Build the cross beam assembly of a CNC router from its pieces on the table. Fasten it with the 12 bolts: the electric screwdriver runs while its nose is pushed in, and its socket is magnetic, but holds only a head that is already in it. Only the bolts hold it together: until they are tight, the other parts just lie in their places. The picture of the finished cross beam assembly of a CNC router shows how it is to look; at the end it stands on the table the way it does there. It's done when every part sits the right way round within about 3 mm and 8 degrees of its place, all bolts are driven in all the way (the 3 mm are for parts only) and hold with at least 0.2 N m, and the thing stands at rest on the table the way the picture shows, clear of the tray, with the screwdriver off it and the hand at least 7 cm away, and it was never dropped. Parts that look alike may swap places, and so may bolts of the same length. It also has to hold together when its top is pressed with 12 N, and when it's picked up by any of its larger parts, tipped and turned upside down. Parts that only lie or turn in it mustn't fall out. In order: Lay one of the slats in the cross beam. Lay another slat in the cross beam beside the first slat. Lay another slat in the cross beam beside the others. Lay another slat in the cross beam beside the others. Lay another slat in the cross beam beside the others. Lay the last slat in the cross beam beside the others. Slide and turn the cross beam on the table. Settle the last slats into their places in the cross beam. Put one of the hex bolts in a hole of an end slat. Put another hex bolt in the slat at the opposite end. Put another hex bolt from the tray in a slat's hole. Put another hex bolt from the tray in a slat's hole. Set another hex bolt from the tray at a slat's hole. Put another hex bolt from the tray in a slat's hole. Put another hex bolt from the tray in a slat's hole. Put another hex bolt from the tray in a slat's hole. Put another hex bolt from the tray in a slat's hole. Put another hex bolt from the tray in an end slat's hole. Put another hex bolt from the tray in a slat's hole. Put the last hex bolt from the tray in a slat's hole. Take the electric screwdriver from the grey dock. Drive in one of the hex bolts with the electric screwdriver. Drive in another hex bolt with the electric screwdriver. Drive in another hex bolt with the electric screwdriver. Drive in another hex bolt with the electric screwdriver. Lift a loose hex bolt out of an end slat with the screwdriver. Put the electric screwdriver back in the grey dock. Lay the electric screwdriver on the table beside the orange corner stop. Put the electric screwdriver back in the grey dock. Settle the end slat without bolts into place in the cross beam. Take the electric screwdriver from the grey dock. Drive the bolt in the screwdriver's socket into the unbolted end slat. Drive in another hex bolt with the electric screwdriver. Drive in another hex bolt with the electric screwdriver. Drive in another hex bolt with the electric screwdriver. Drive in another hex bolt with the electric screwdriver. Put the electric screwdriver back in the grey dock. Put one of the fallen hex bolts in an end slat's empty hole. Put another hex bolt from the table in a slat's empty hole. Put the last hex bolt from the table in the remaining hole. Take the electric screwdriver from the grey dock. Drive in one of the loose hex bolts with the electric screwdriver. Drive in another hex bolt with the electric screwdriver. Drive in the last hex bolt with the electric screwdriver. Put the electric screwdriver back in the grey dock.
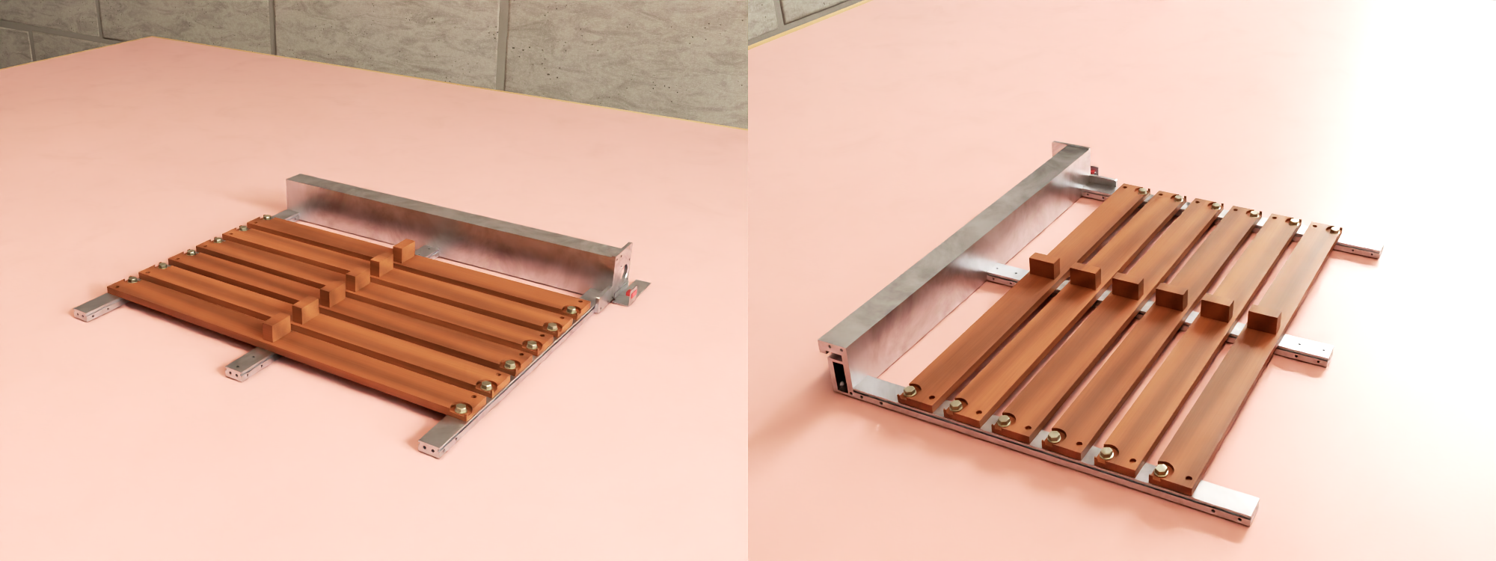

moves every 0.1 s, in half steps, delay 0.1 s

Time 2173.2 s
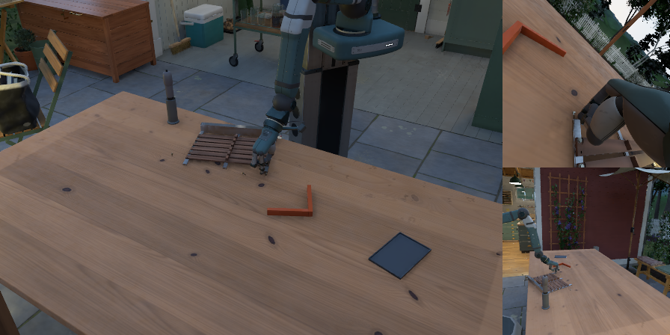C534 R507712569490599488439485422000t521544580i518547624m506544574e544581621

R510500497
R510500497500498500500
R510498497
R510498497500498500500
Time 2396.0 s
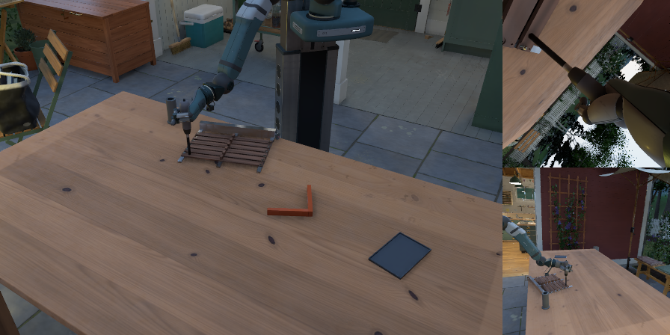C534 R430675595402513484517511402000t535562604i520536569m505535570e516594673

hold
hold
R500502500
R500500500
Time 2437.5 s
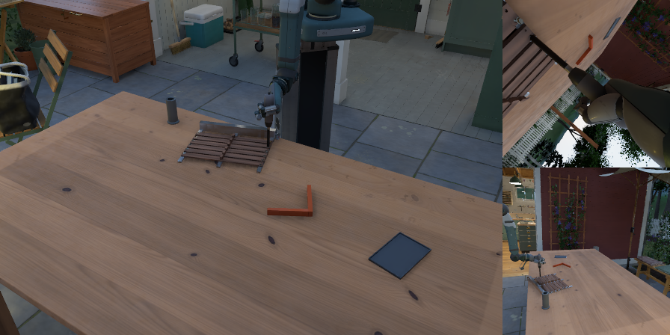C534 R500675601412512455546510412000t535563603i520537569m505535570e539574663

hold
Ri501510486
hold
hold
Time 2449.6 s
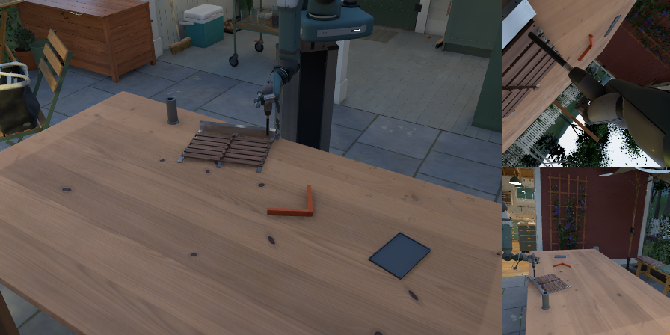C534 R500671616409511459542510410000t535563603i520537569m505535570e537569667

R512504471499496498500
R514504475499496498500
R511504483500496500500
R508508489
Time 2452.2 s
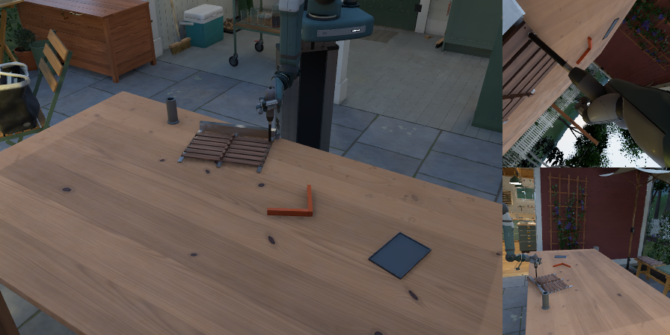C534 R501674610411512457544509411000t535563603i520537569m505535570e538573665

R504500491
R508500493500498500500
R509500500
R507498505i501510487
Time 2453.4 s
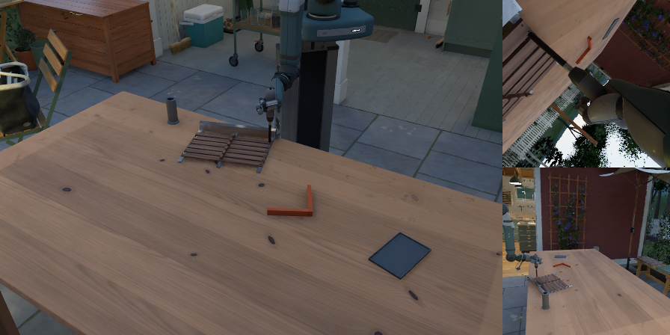C534 R502673609411511456545509411000t535563603i520537569m505535570e539573664

hold
Rm501510488
hold
hold
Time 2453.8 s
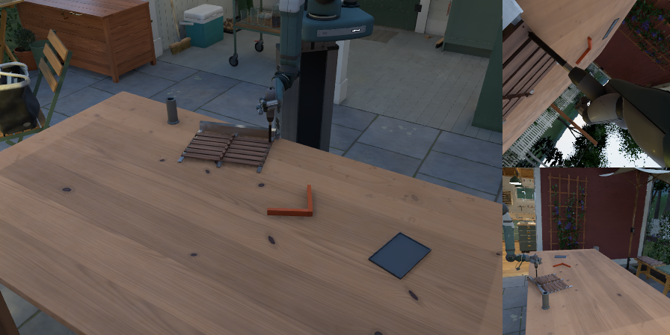C534 R502674609411511456545509411000t535563603i520537569m506535570e539573664

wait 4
Rm500509487
hold
hold
R500500500
hold
hold
R502502499
hold
R500498500
hold
hold
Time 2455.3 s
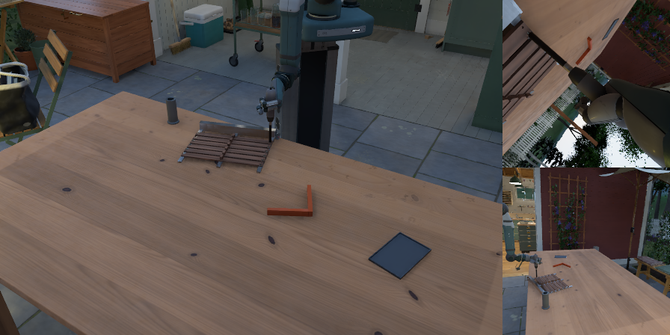C534 R502674609411511456545509411000t535563603i520537569m505535570e539573664

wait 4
Rm501509486
R501500497
R501502493
R501502493
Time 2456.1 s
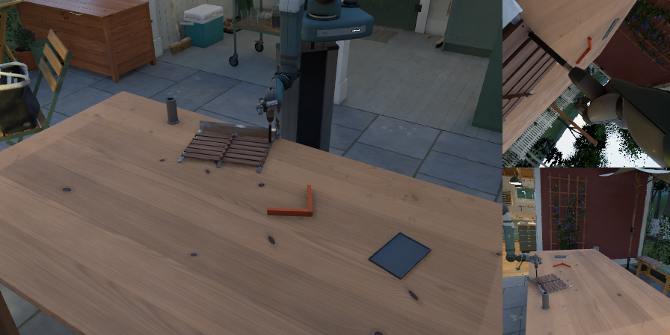C534 R502674609411511456545509411000t535563603i520537569m506535570e539573664

R500500496
R500500504m500509487
R502500512
R504500507
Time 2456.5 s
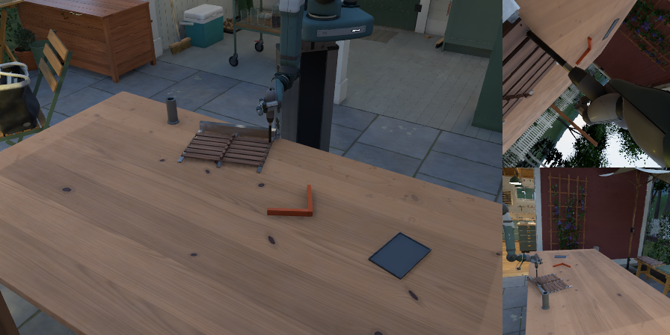C534 R502674608411511456545510411000t535563603i520537569m506535570e539573664

R504500495
R498500496
R490502503502502499500
R496502505
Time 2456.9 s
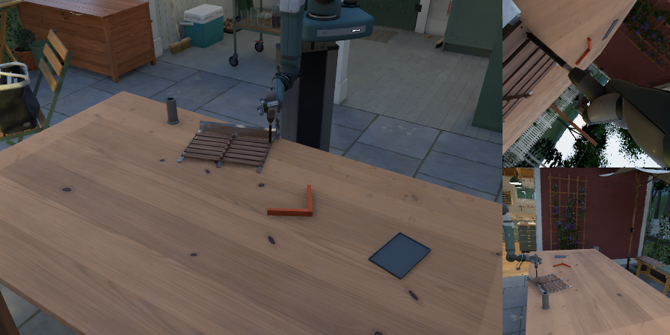C534 R502674608411511456545509411000t535563603i520537569m505535570e539573664

R505502502500500500500
R504500498
R495500496
R496500497
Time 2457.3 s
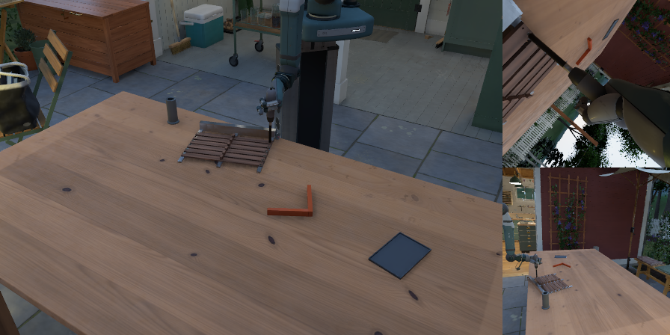C534 R502674609411512456545509411000t535563603i520537569m505534570e539573664

R503500501
hold
hold
hold
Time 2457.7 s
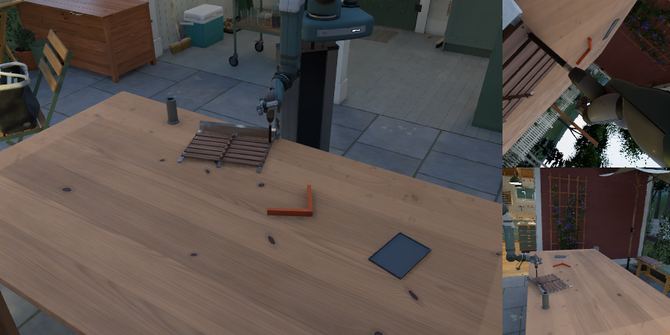C534 R502674609411512456545510411000t535563603i520537569m505535570e539573664

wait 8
Ri500510486
hold
hold
R500502500
R500504500500500500500
R501506502
hold
R500504500
R500506500i501510487
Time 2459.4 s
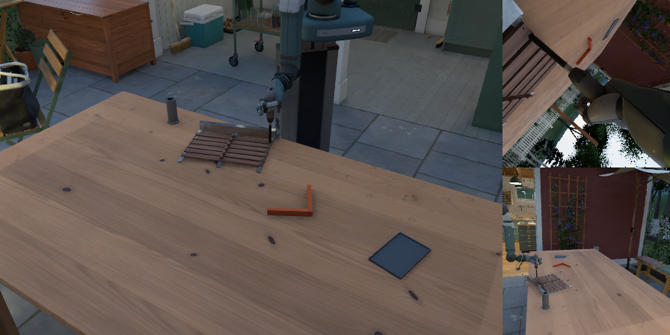C534 R502674609411512456545509411000t535563603i519537569m505534570e539573664

Rm501509488
hold
hold
R498506501
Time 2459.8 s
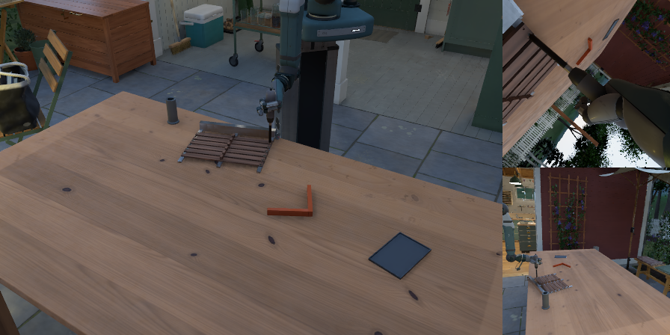C534 R502675609411512456545509411000t535563603i520537569m505535570e539573664

hold
hold
R501506502
hold
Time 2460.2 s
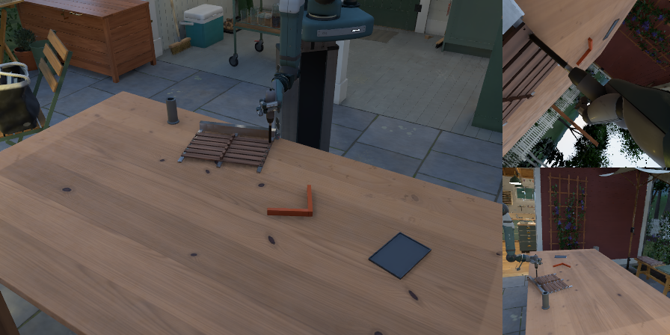C534 R502675609411512456545509411000t535563603i520537569m505535570e539574664

hold
hold
R498506501
hold
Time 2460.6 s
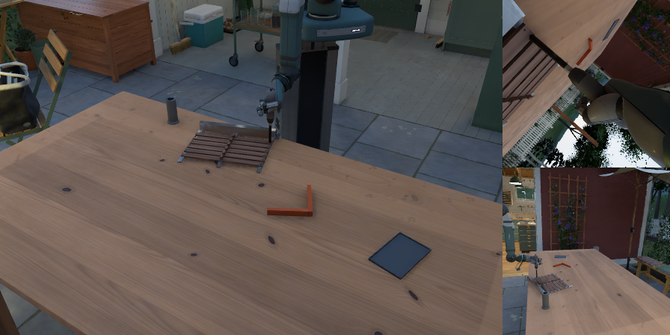C534 R502675609411512456545509411000t535563603i520537569m505535570e539574664

hold
hold
R500506500
hold
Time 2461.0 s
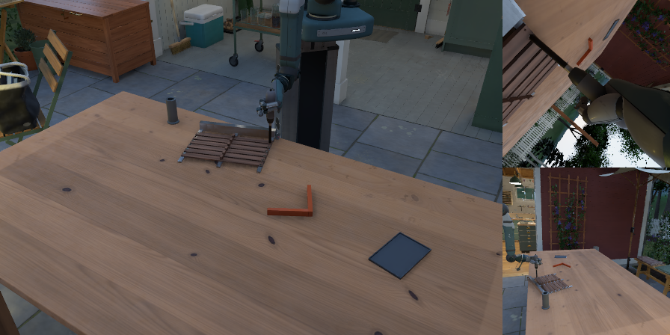C534 R502675609411512456545509411000t535563603i520537569m505535570e539574664

hold
R499506503
hold
hold
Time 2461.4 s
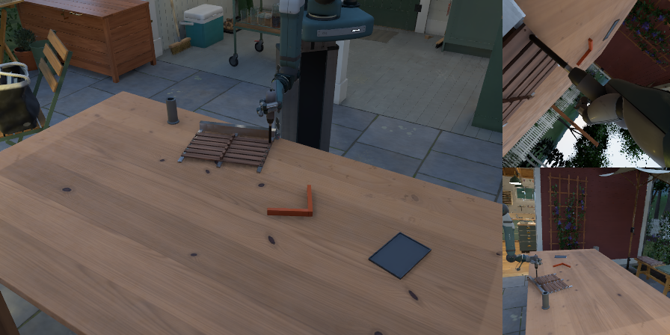C534 R502675608411512456545509411000t535563603i520537569m505535570e539574664

R500506500
hold
hold
R499506503
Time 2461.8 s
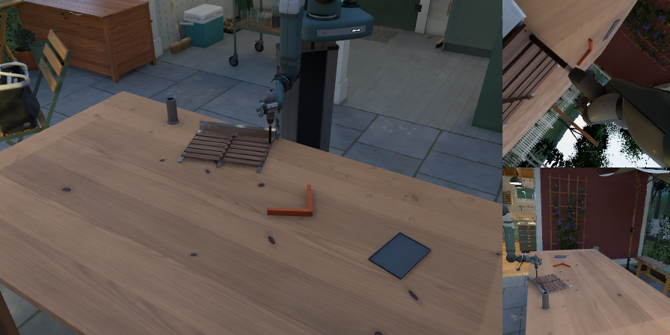C534 R502676608411512456545509411000t535563603i520537569m505535570e539574664

hold
R498506501
hold
hold
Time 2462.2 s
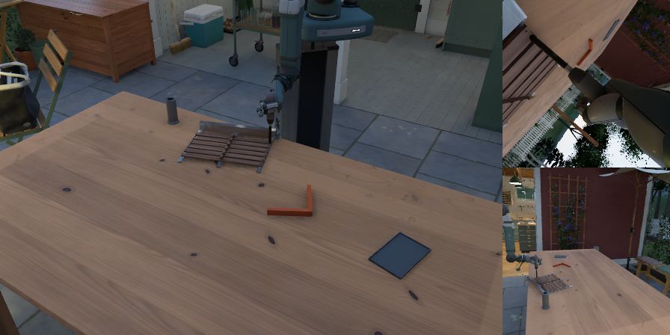C534 R502676608411512456545509411000t535563603i520537569m505535570e539574664

R499508503i502510487
hold
hold
Rm501510488
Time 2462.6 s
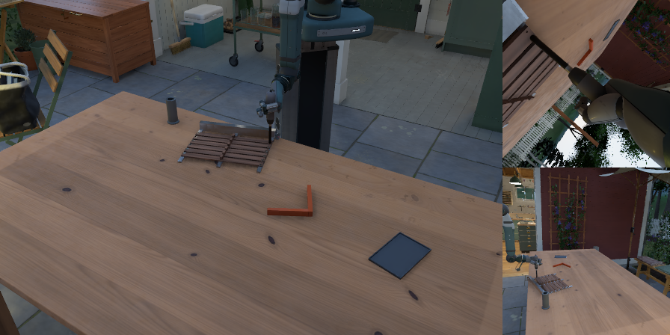C534 R502676609411512456545509411000t535563603i520537569m506534570e539575664

Ri501510487
hold
Rm501509487
hold
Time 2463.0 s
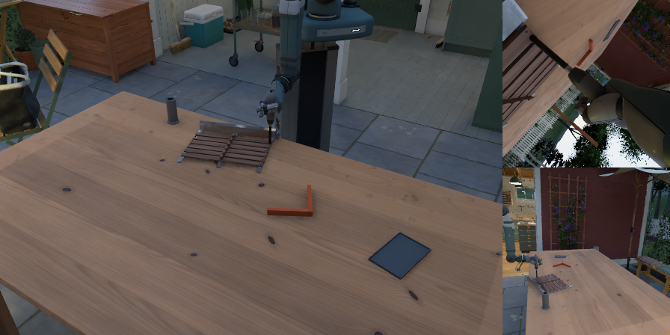C534 R502676608411512456545510411000t535563603i520537569m506535571e539575664

hold
hold
hold
hold
Ri500510487
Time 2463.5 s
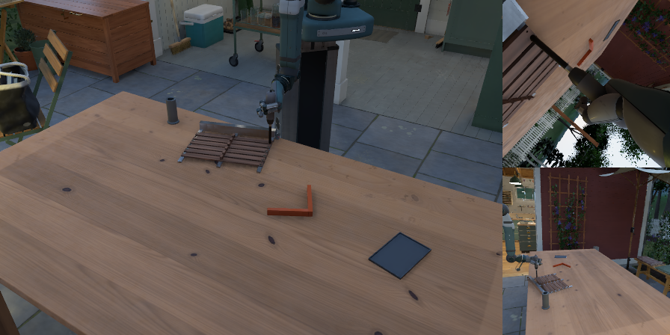C534 R502676609411512456545510411000t535563603i520537569m506535570e539575664

R500502500m501509487
R512500496502496508500
R527498488509490520500
R541498483511486528500i501510486
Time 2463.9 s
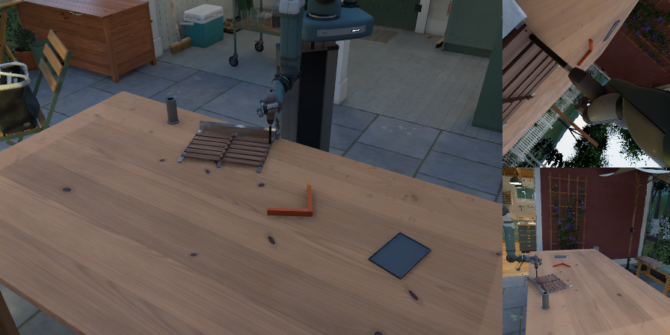C534 R503675608411511455546511412000t535563603i520537569m506535570e539574663

R545498483512484530500
R546502484512484530500
R548504483512484530500m500509487
R544504485511486528500
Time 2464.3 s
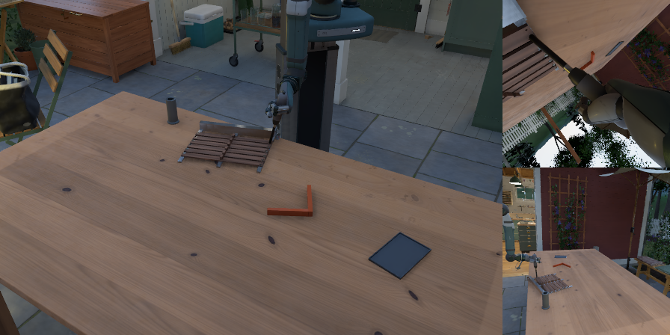C534 R512674604416497446551529419000t535563603i520537569m506535570e544575661

R537506489507488526500
R527502495505492518500
R512498498
R499488498499500498500
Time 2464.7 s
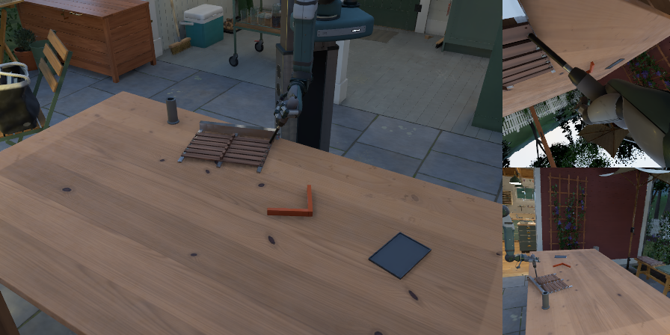C534 R520674601422486438551544426000t535563603i520537569m505535570e548577659

R489480501497504490500
R488482502497504490500
hold
R498498501
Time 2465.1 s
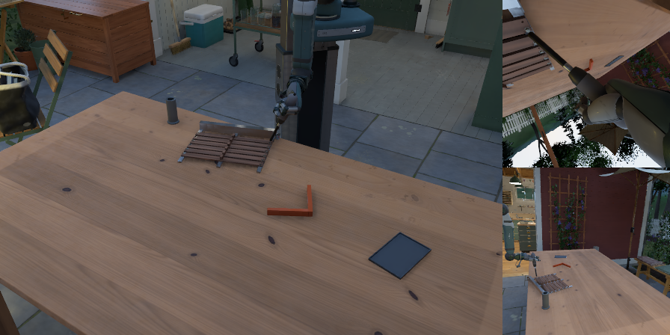C534 R518671601421488440552540424000t535563603i520537569m505535570e548574660

hold
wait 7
Rm501509486
hold
hold
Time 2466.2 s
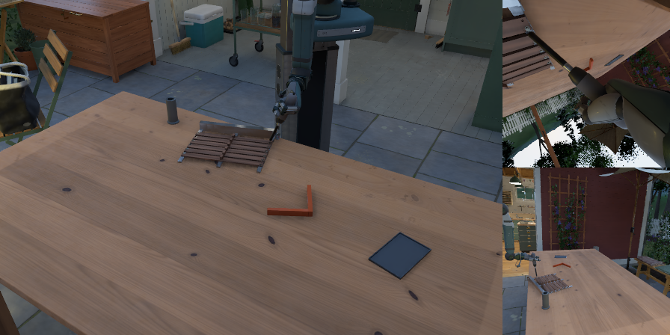C534 R518671602421488440551540424000t535563603i520537569m506535570e548574660

hold
hold
hold
hold
Rm500509487
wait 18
Ri500510486
hold
hold
hold
hold
hold
hold
hold
hold
hold
hold
hold
hold
hold
hold
Ri501510487
hold
Rm500509488
hold
hold
hold
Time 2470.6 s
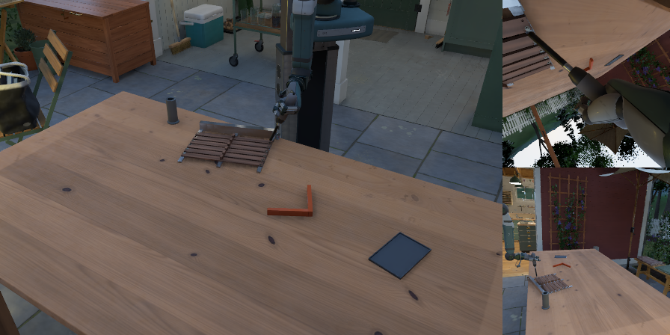C534 R518671602421488440551540424000t535563603i520537569m505535570e548574660

hold
hold
hold
hold
Rm500509487
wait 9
Ri500510487m501509487
hold
hold
hold
hold
hold
hold
R500494500
R496474500501500497500m500509487
R487454500500504496500
R462440493496508493500
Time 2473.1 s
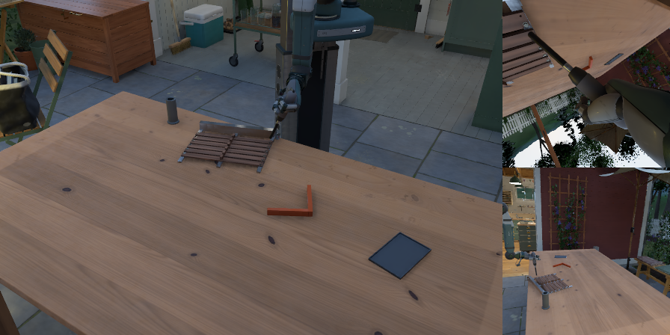C534 R517668602420489441551540424000t535563603i520537569m505535570e548571661

R436440487497512490500
R414462483496516488500
R398484484494520485500
R394496489494520485500
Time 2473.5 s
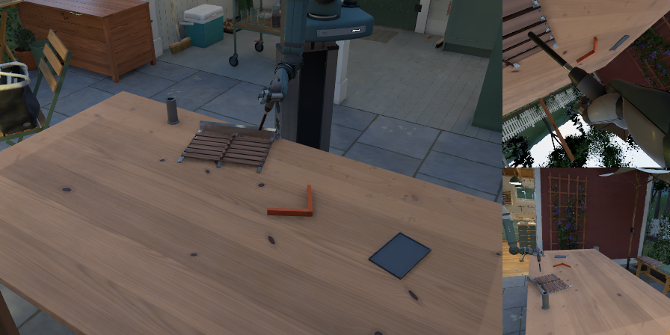C534 R502658599414493449546533418000t535563603i520537569m505535570e545562668

R394498493494520485500
R393498499492520486500i501510486
R392498502492520486500
R391500504492520486500
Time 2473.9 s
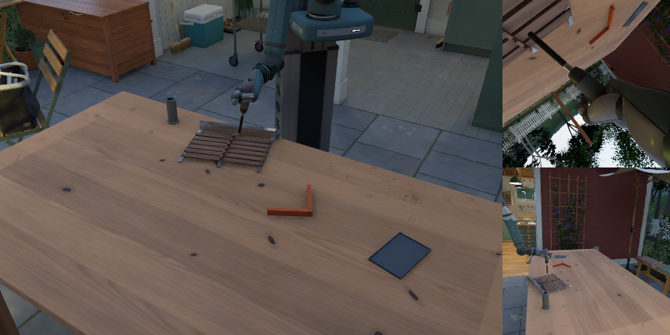C534 R478658598407499463536524410000t535563603i520537569m505535570e535565671

R391502509492518486500
R392502510492518486500
R391502513492518489500
R393502517493518490500
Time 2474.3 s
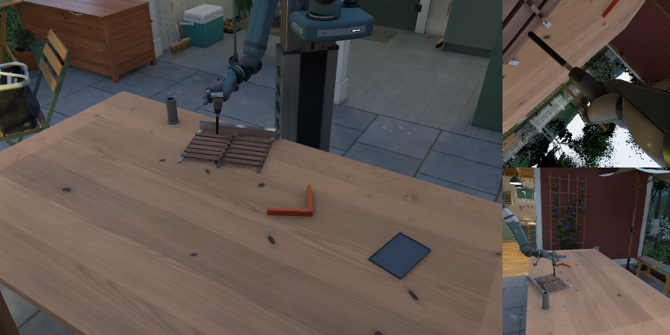C534 R454659600403506476525515404000t535563603i520537569m505535570e526570674

R397500519493516490500
R404500520494514494500
R412504518498512496500
R426506515499510498500
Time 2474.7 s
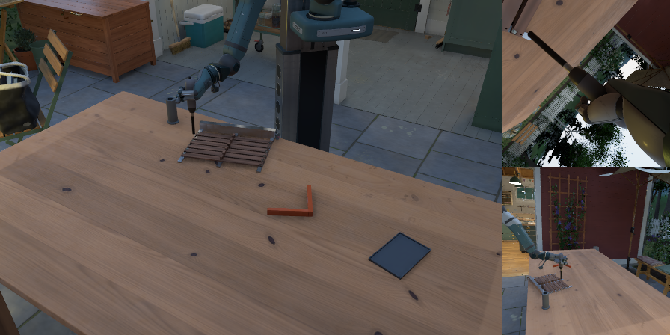C534 R432659605401510486515510402000t535563603i520537569m505535570e518576677

R441506513499508498500
R460512510
R478516505501504497500
hold
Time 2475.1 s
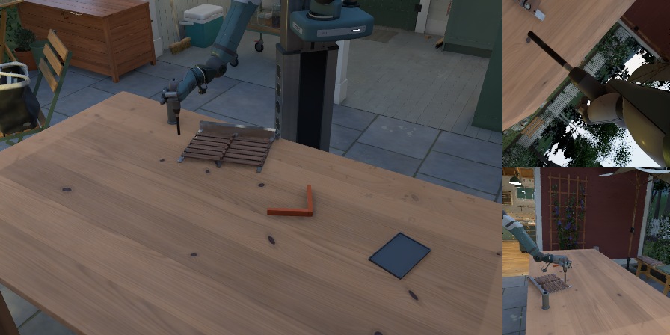C534 R420662607401510492509510401000t535563603i520537569m505535570e513583679

hold
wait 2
R500500500
hold
hold
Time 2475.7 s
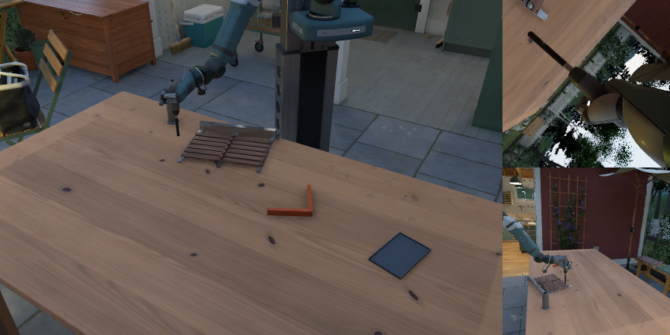C534 R419662607401511492509510401000t535563603i520537569m505535570e512584679

Rm501509486
hold
hold
Ri500510487
hold
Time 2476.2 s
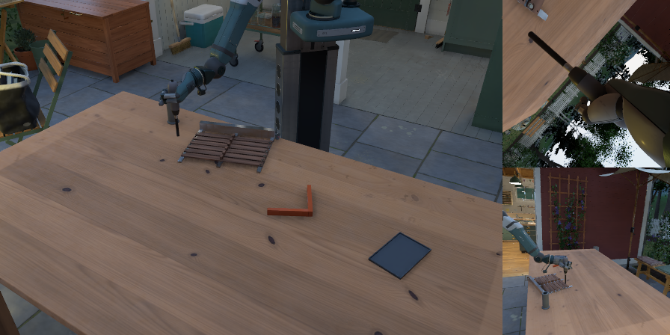C534 R420662607401511492509510401000t535563603i520537569m506534570e512584679

Rm500509487
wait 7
Rm501510488
hold
hold
Ri501510487
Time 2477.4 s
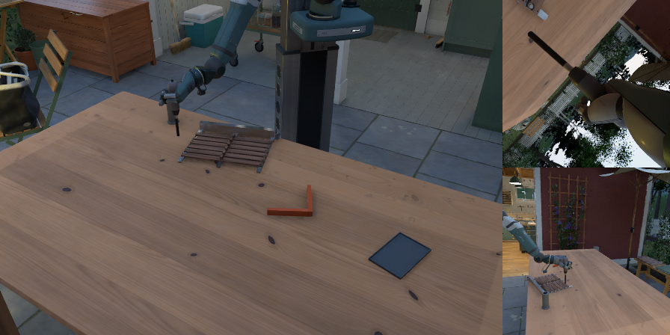C534 R420662607401511492509510401000t535563603i520537569m506535570e512584679

hold
hold
Rm500509487
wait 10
Rm500509488
hold
hold
hold
hold
hold
hold
Ri500511487
hold
hold
R502490499
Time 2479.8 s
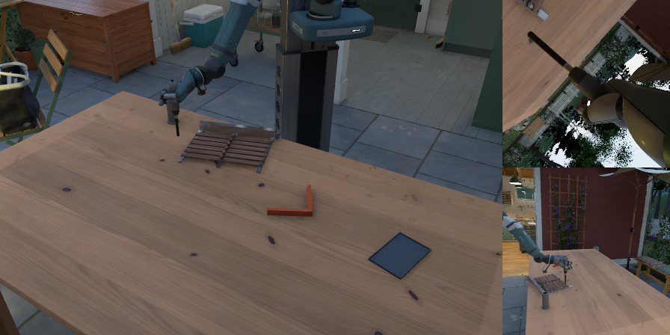C534 R420662607401511492509510401000t535563603i520537569m505535570e512584679

R500472500
R498452505
R494436519499502498500
R486438542499506498500
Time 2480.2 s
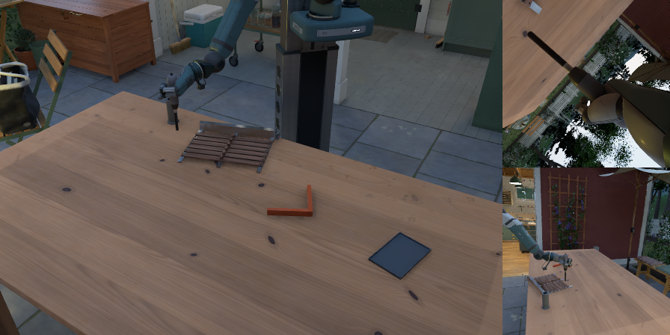C534 R419655608401511492509510401000t535563603i520537569m505535570e513580680

R476454565499510498500
R472476583500512500500m500509487
R473490594500514500500
R478498598499514498500
